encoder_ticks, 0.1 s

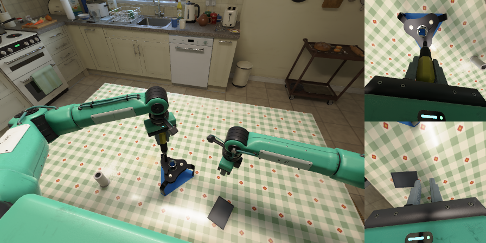R joints 68 31 -93 109 -112 83 6, 483 -76 172, -1 1 -100, 96 -27 -1, 19. L joints 63 46 -71 117 73 -97 -74, 502 196 272, 0 -1 -100, -63 77 0, 29. Torso joints 768. Head 14 46. Camera 134 20 800, 67 17 -72, 24 -97 0
2827,2395,986,3285,769,2988,2114,19,2766,2573,1240,3374,2881,948,1202,29,768,2208,2571

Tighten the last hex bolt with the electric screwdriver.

2827,2395,986,3285,770,2988,2114,19,2763,2573,1239,3369,2882,951,1199,0,768,2208,2572
